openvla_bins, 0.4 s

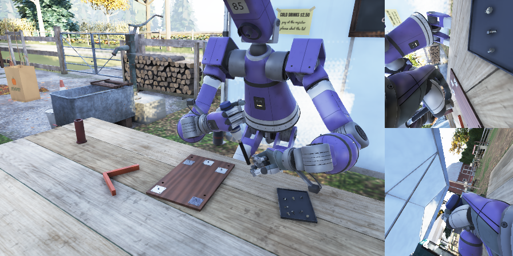R 167 -67 777, 90 -41 -12, 0 27 -96, 0, tips 34 65 103, 20 38 67, 5 37 67, -9 34 61. L 180 138 838, -87 38 31, -22 25 -94, 0, tips 18 -40 106, 19 -53 108, 7 -45 64, -10 -43 57. Base. Camera 498, 0 -94 -35

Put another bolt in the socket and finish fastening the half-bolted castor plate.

128 128 128 128 128 128 0 128 129 128 128 128 128 128 128 128 128 128 128 127 125 127 128 128 128 0 128 128 128 128 128 128 128 128 128 128 128 128 128 128 128
